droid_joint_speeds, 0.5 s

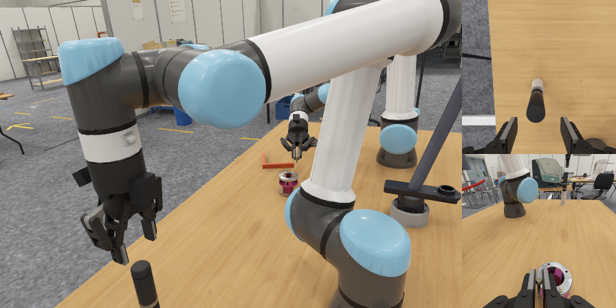R joints 0 4 136 109 29 59, 370 -78 133, -25 87 -42, 97 25 -5, 8. L joints -57 -14 112 98 90 -57, 386 667 283, 1 0 -100, 0 -100 0, 56. Camera 34 938 586, 48 -79 -38, -87 -49 -8

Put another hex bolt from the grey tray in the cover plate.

[0.14, 0.19, 0.07, 0.44, -0.12, 0.15, 0.93, 0.00, 0.00, 0.00, 0.00, 0.00, 0.00, 0.35]
